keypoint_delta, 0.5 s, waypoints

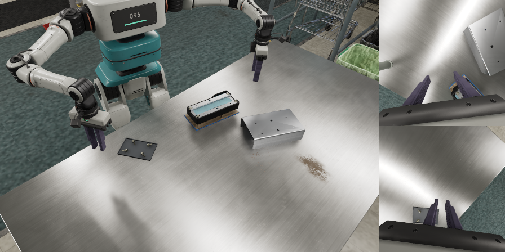R -324 831 733, 0 100 0, -95 0 30, 22. L 327 830 1204, 0 100 0, -8 0 -100, 76. Base. Camera 1745, 1 70 71, 100 -1 0

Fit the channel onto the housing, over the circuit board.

L487505483498503525524498484 B500500500
